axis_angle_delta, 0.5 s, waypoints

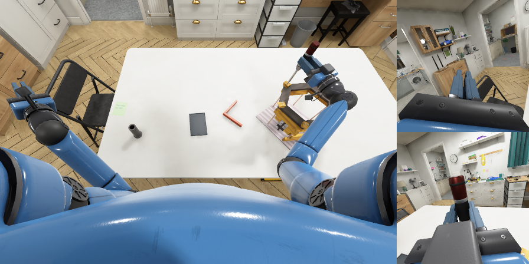R 657 -448 355, 93 35 2, 35 -93 -1, 30. L 454 587 416, 71 70 8, 64 -58 -50, 8. Base. Head 0 64. Camera 93 0 826, 44 0 -90, 0 -100 0

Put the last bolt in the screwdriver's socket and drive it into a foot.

right position: -0.1 0.0 -0.5; rotation: 0.14 -0.99 -0.04 0.1; gripper: 0.0
left position: 0.0 0.0 0.0; gripper: 0.9
base: 0.0 0.0 0.0
head: 0.2 0.0
